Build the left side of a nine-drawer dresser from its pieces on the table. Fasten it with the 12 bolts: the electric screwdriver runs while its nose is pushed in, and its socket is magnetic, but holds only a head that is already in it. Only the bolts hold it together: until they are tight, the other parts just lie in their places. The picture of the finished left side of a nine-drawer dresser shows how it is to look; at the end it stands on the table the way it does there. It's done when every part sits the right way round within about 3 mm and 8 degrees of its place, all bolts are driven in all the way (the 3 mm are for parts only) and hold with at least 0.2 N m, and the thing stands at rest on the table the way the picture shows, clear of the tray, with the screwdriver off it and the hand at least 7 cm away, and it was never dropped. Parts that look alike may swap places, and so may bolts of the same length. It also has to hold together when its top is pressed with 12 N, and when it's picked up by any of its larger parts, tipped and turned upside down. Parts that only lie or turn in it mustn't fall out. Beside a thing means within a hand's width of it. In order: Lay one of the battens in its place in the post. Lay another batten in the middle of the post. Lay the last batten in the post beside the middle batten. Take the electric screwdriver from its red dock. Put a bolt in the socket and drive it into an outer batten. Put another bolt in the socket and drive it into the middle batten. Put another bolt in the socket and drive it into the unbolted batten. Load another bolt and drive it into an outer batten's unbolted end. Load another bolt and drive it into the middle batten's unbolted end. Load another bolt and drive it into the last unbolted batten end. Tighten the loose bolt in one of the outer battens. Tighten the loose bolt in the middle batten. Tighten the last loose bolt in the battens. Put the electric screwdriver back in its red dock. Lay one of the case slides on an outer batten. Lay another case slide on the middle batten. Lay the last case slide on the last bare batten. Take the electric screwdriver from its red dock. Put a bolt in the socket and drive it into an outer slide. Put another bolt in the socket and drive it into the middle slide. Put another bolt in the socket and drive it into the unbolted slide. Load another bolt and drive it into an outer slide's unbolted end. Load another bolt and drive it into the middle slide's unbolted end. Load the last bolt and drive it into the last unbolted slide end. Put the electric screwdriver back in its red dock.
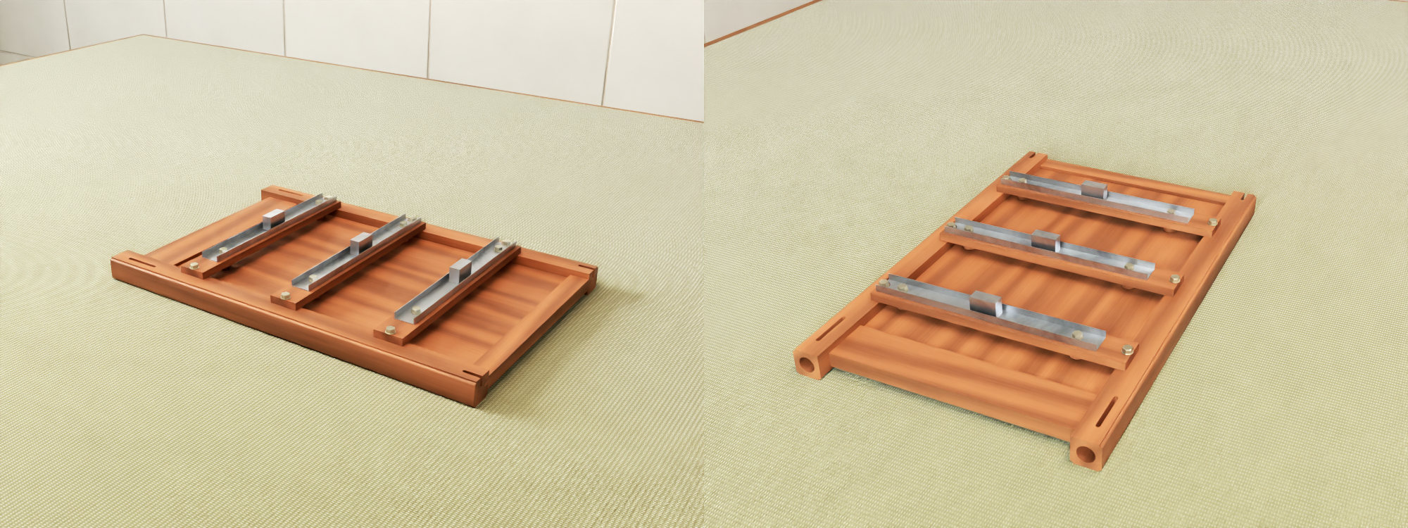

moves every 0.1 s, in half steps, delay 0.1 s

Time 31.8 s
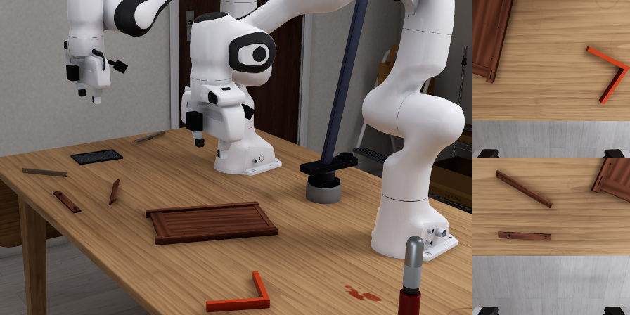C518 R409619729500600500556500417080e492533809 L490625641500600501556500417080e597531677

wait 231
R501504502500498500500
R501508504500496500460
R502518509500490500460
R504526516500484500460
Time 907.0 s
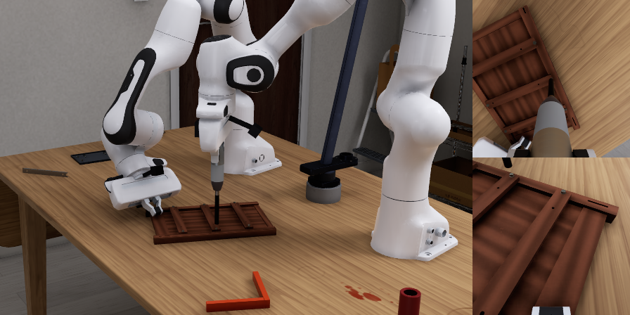C518 R454690709548563440422499437000e483556768 L493642684501600500481500402032e595531677

R508508502504500501500 L500482500
R516498496505500504500 L500488500
R530488490508500507500 L504490501
R541478481512500510500 L514486502
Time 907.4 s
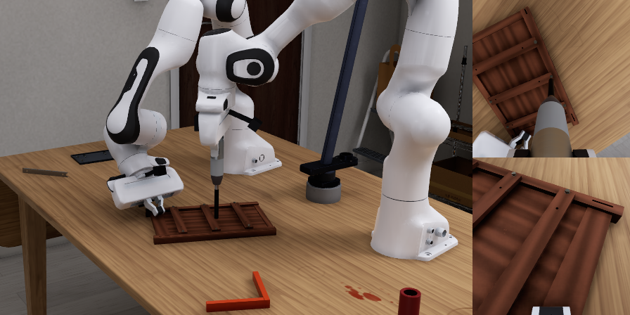C518 R457689708547567442422500437000e486554769 L493640684501600500481500402032e597531678

R553476476517500513500 L526480504
R563478471520500516500 L541478508
R569482466522500517500e558484507 L557484513
R564492467521498515500 L564494515
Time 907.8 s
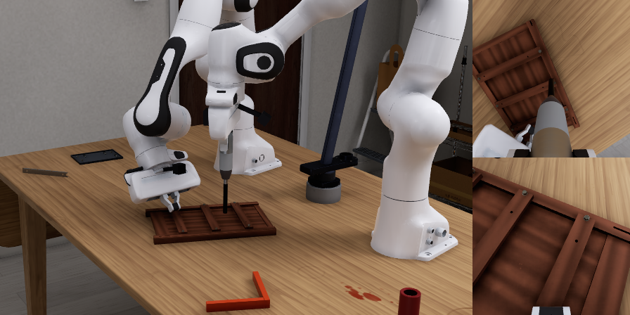C518 R470685702539578452422500437000e497549772 L502636686501600500481500402032e608531680

R557504471515498513500 L561504514
R543512475510500509500 L549512510
R532518478507500506500 L535514508
R517520486505500504500 L520512504
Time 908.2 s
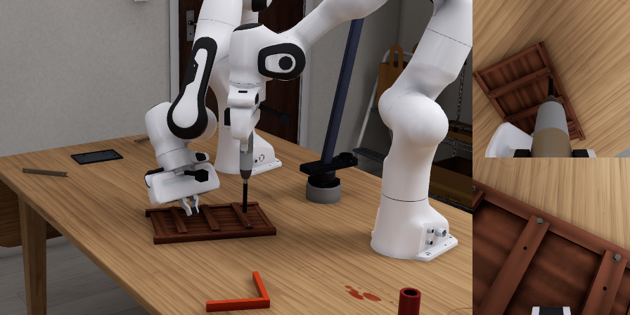C518 R479687697534585459422500437000e503551769 L513638688501600500481500402032e618532681

R511518493501500502500 L508508500
R501510496
R501506498
hold
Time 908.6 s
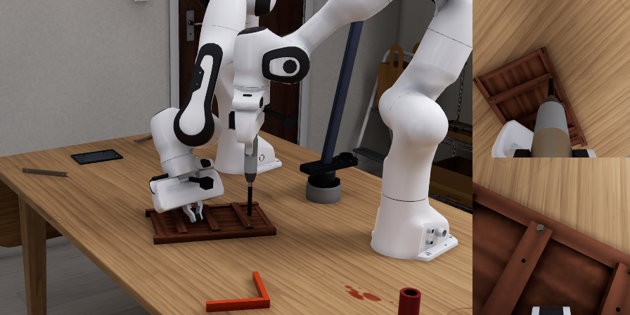C518 R481689696533586460422500437000e504553767 L514639688501600500481500402032e618532681

hold
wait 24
L500502500
L499504502
L501508502
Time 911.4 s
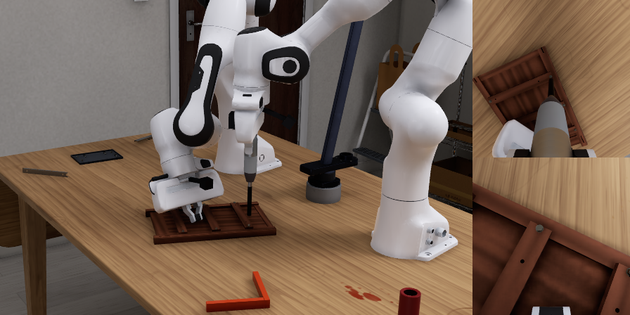C518 R481689696533585460422500437000e504553767 L514640688501600500481500402032e617532681

L502512501
L502516501
L500514500
L500512500
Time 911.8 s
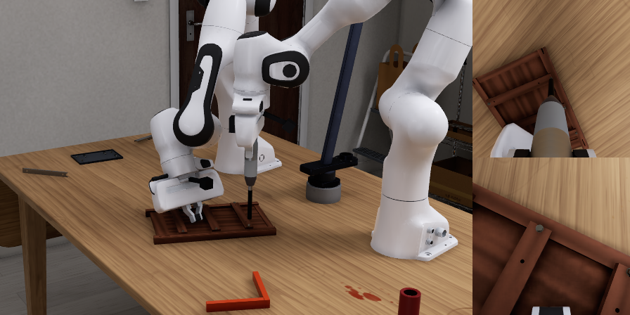C518 R481689696533585460422500437000e504553767 L514643689501600500481500402032e615531681

L500508500
L499506502
L499502502
L500502500
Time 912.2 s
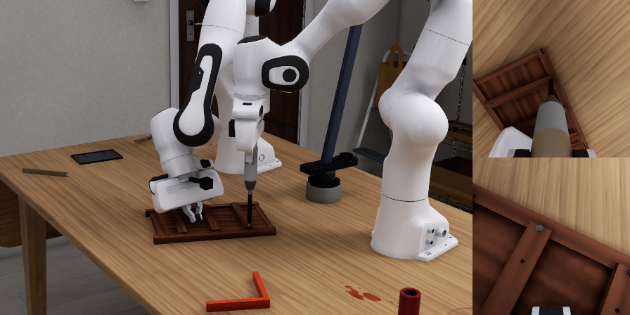C518 R481689696533585460422500437000e504553767 L514645689501600500481500402032e614531681

L500500500
hold
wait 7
L498498499
hold
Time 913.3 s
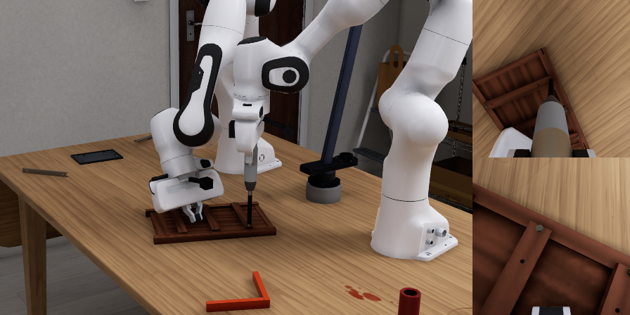C518 R481689696533585460422500437000e504553767 L514645689501600500481500402032e613531681

L499498498
hold
L500500500
L500502500
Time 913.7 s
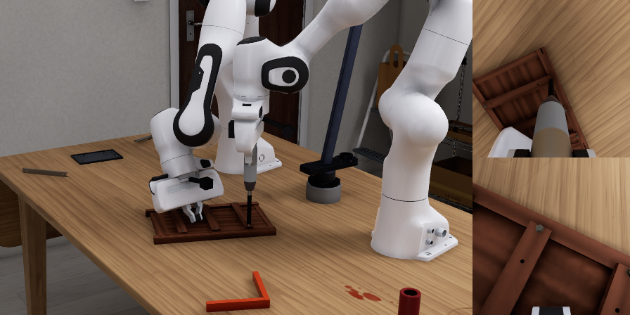C518 R481689696533585460422500437000e504553767 L514645689501600500481500402032e613531681

L500502500
L500502500
hold
hold
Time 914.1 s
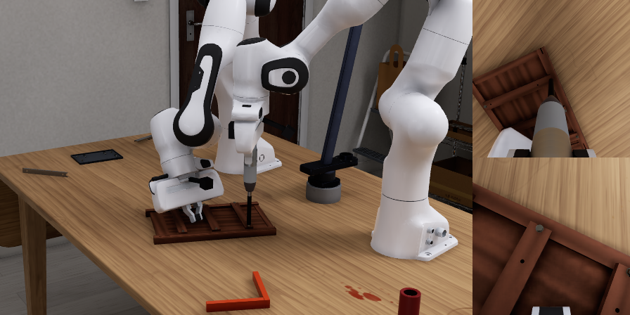C518 R481689696533585460422500437000e504553767 L514646689501600500481500402032e613531680

hold
hold
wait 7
L500500500
hold
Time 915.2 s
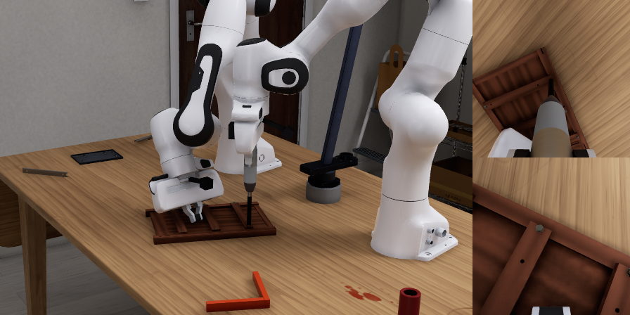C518 R481689696533585460422500437000e504553767 L514646689501600500481501402032e612531680

L500500500
hold
hold
hold
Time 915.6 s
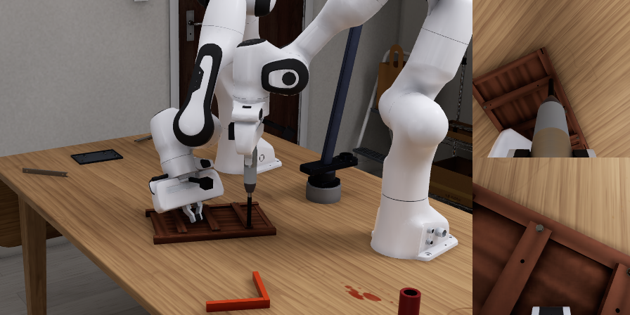C518 R481689696533585460422500437000e504553767 L514646689501600500481500402032e612531680

hold
hold
hold
hold
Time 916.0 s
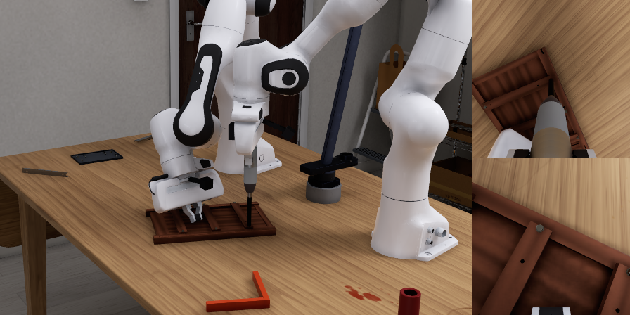C518 R481689696533585460422500437000e504553767 L514646689501600500481500402032e612531680

hold
hold
hold
L500498500
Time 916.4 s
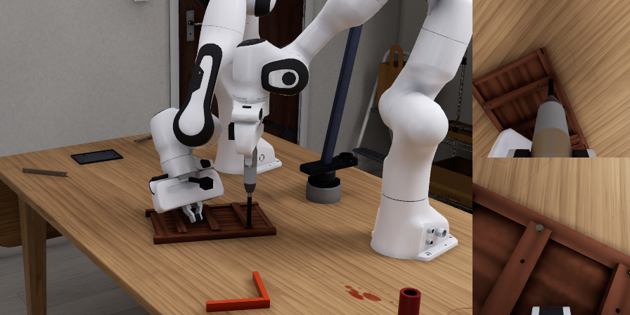C518 R481689696533585460422500437000e504553767 L514646689501600500481500402032e612531680

L500500500
L500502500
L502504501
L502506501
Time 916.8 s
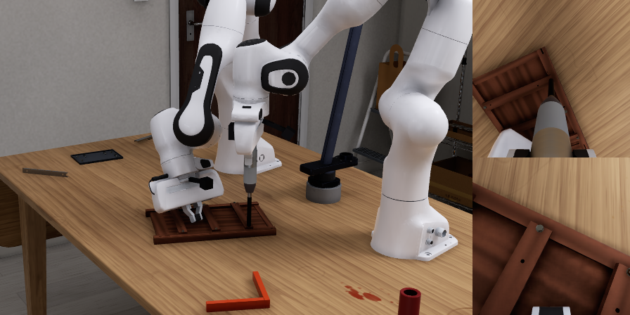C518 R481689696533585460422500437000e504553767 L514646689501600500481500402032e612531680

L504508499
L504510499
L502510501
L502510501
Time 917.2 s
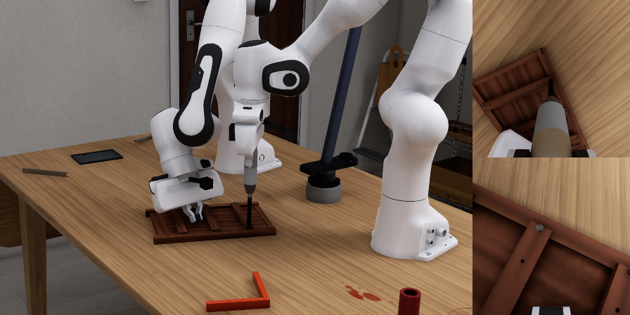C518 R481689696533585460422500437000e504553767 L514647689501600500481500402032e612531680

hold
hold
hold
hold
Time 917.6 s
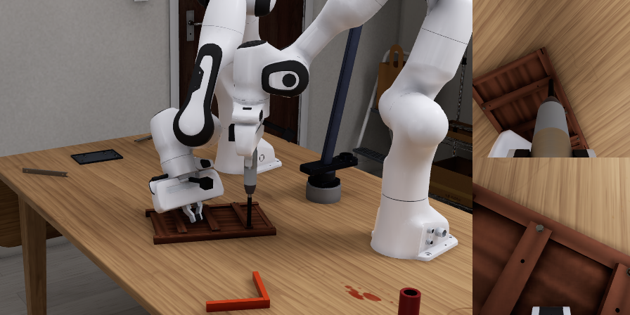C518 R481689696533585460422500437000e504553767 L514647689501600500481500402032e612531680

hold
hold
hold
hold
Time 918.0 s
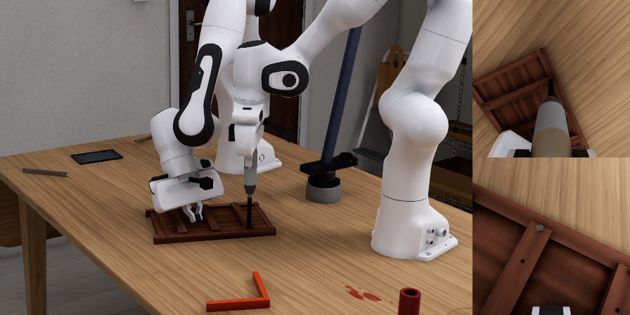C518 R481689696533585460422500437000e504553767 L514647689501600500481500402032e612531680

hold
hold
hold
hold
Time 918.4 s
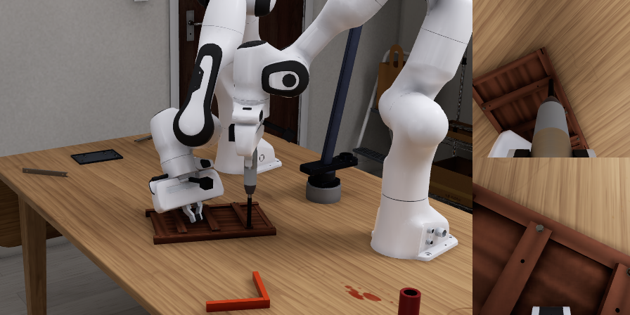C518 R481689696533585460422500437000e504553767 L514647689501600500481500402032e612531680

hold
hold
hold
hold
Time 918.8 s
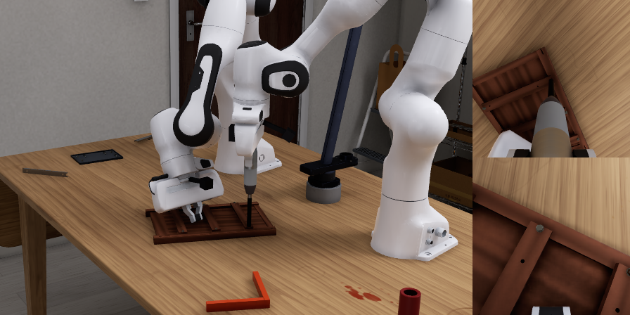C518 R481689696533585460422500437000e504553767 L514647689501600500481500402032e611531680

hold
hold
hold
L504508499
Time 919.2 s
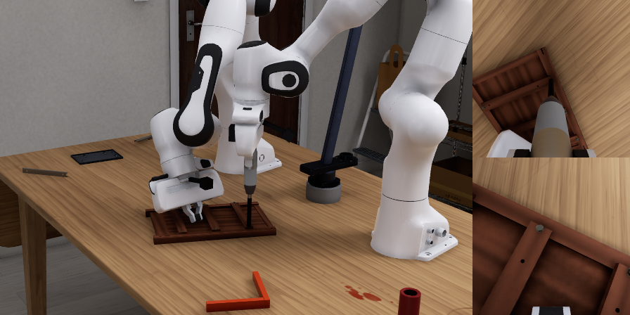C518 R481689696533585460422500437000e504553767 L514647689501600500481500402032e611531680

hold
L502508499
L502508501
hold
